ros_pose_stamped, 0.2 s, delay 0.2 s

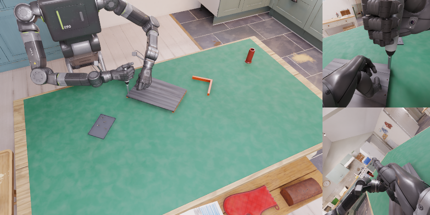R 352 238 965, -51 86 4, 86 50 8, 0, tips 65 95 80, 22 46 76, 5 44 74, -11 41 73, -29 44 74. L 382 245 803, -12 -46 -88, -97 26 0, 4, tips 18 -33 106, 18 -61 108, 7 -43 74, -10 -40 66, -21 -39 60. Base. Camera 1384 -17 1826, -60 25 -76, 38 92 1
right_pose: {position: {x: 0.3521, y: 0.2385, z: 0.9652}, orientation: {x: -0.319, y: -0.616, z: -0.382, w: 0.610}}
right_gripper: {position: 0.0000}
right_thumb: {thumb_x: 0.0651, thumb_y: 0.0950, thumb_z: 0.0796}
right_index: {index_x: 0.0218, index_y: 0.0456, index_z: 0.0756}
right_middle: {middle_x: 0.0049, middle_y: 0.0436, middle_z: 0.0744}
right_ring: {ring_x: -0.0113, ring_y: 0.0406, ring_z: 0.0726}
right_little: {little_x: -0.0288, little_y: 0.0445, little_z: 0.0737}
left_pose: {position: {x: 0.3817, y: 0.2448, z: 0.8029}, orientation: {x: 0.591, y: -0.769, z: 0.148, w: 0.193}}
left_gripper: {position: 0.0040}
left_thumb: {thumb_x: 0.0176, thumb_y: -0.0330, thumb_z: 0.1059}
left_index: {index_x: 0.0184, index_y: -0.0606, index_z: 0.1082}
left_middle: {middle_x: 0.0066, middle_y: -0.0434, middle_z: 0.0740}
left_ring: {ring_x: -0.0099, ring_y: -0.0404, ring_z: 0.0655}
left_little: {little_x: -0.0209, little_y: -0.0386, little_z: 0.0598}
base: {forward: 0.0000, left: 0.0000, turn_left: 0.000}

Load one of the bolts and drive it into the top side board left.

right_pose: {position: {x: 0.3528, y: 0.2392, z: 0.9605}, orientation: {x: -0.320, y: -0.611, z: -0.383, w: 0.614}}
right_thumb: {thumb_x: 0.0642, thumb_y: 0.0954, thumb_z: 0.0797}
right_index: {index_x: 0.0219, index_y: 0.0462, index_z: 0.0722}
right_middle: {middle_x: 0.0049, middle_y: 0.0452, middle_z: 0.0702}
right_ring: {ring_x: -0.0114, ring_y: 0.0412, ring_z: 0.0693}
right_little: {little_x: -0.0287, little_y: 0.0441, little_z: 0.0717}
left_pose: {position: {x: 0.3819, y: 0.2448, z: 0.8030}, orientation: {x: 0.591, y: -0.769, z: 0.148, w: 0.193}}
left_gripper: {position: 0.0036}
left_thumb: {thumb_x: 0.0175, thumb_y: -0.0329, thumb_z: 0.1060}
left_index: {index_x: 0.0184, index_y: -0.0604, index_z: 0.1082}
left_middle: {middle_x: 0.0066, middle_y: -0.0435, middle_z: 0.0741}
left_ring: {ring_x: -0.0099, ring_y: -0.0404, ring_z: 0.0651}
left_little: {little_x: -0.0206, little_y: -0.0386, little_z: 0.0598}
